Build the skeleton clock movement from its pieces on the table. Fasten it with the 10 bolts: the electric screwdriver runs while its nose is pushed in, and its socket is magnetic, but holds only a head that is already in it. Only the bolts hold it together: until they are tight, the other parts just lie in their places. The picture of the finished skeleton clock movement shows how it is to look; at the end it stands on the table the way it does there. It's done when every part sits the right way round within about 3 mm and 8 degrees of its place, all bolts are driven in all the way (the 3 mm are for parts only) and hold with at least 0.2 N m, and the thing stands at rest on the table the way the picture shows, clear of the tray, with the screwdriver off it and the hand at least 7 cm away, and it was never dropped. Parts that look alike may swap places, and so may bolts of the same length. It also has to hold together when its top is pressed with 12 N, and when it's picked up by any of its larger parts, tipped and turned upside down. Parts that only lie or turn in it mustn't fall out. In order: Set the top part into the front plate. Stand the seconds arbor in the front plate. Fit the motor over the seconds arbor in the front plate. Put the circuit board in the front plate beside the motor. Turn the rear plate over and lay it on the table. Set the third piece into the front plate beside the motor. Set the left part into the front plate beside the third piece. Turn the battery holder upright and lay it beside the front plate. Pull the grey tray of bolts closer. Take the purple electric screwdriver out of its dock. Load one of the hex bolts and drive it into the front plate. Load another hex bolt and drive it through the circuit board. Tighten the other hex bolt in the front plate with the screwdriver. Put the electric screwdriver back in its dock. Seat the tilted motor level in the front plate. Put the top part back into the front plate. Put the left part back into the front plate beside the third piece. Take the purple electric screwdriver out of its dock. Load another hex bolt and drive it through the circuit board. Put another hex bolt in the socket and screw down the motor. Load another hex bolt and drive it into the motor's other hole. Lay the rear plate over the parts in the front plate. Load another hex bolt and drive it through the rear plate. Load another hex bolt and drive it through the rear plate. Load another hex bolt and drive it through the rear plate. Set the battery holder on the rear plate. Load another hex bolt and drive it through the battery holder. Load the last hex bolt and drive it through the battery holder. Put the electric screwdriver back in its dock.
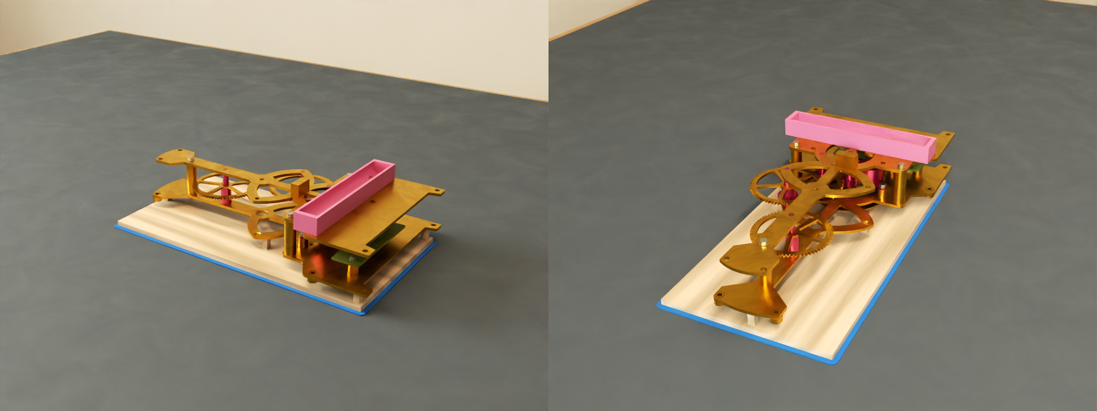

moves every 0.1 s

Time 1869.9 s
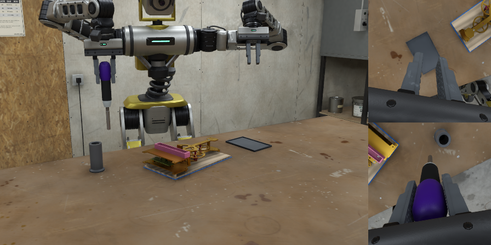C514 R439545537501600499402501480034e388493589 L562537597499590457400500502020e600518674

R475497472499504500500
R480497478499503500500
R486497484499503501500
R493498492
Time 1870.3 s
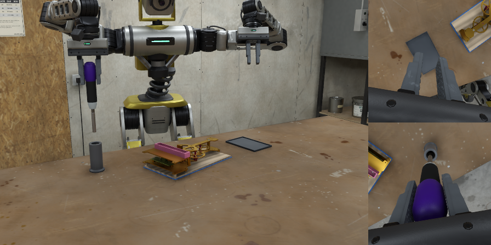C514 R431544528500600498401500485034e389494588 L562537597499590457400500502020e600518674

hold
R499499500
hold
hold
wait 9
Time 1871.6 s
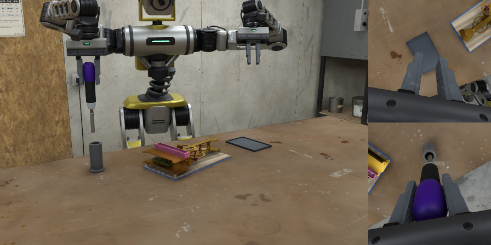C514 R431544528500600498401500485034e389494588 L562537597499590457400500502020e600518674

R501501501
R501511504
R501522506
R501529504
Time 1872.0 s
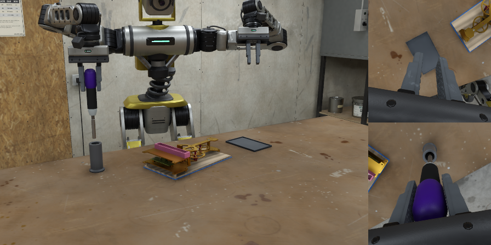C514 R431549529500600498401500485034e387496588 L562537597499590457400500502020e600518674

R501530501
R501531500
R502531500
R502529501e500509497
